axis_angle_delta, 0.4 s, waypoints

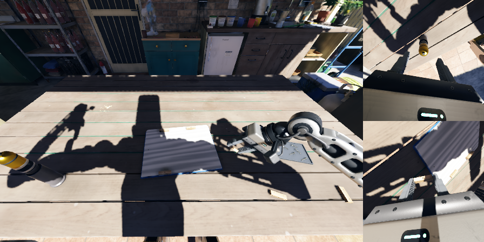R 367 -203 70, 20 49 -85, 22 82 53, 46. L 257 460 241, 0 0 -100, -69 -72 0, 68. Base. Head 1 47. Camera 120 1 478, 68 1 -73, 2 -100 0

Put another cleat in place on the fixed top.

right position: 1.1 5.7 -0.3; rotation: 0.42 0.71 -0.57 32.3; gripper: 3.7
left position: 0.0 0.0 0.0
head: 0.0 -0.1
